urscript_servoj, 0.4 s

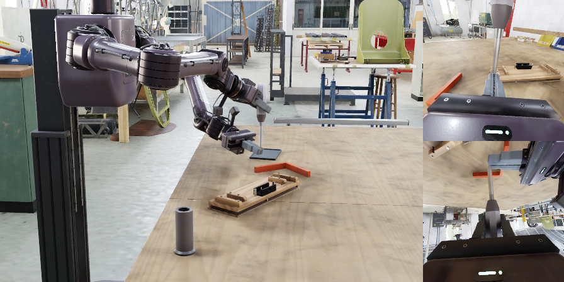R joints 82 41 -89 116 -34 -34 105, 551 34 987, 66 53 -54, -63 78 0, 29. L joints 62 50 -114 103 34 -7 -116, 537 37 849, 69 -70 -19, -71 -71 0, 1. Torso joints 684. Base. Camera 561 -1653 1265, -10 97 -22, 99 10 0
servoj([1.4335, 0.7188, -1.5539, 2.0307, -0.5856, -0.5956, 1.8240]) # right
rq_move(187) # right
servoj([1.0847, 0.8640, -1.9953, 1.8048, 0.5916, -0.1210, -2.0300]) # left
rq_move(253) # left
set_torso([0.684])
set_base([0.000, 0.000, 0.0000])

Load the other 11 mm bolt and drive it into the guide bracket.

servoj([1.4358, 0.7866, -1.5525, 1.9504, -0.5252, -0.2218, 1.5638]) # right
rq_move(255) # right
servoj([1.2067, 0.8640, -2.0516, 1.6644, 0.4654, 0.2615, -1.9406]) # left
rq_move(255) # left
set_base([0.000, 0.000, 0.0002])
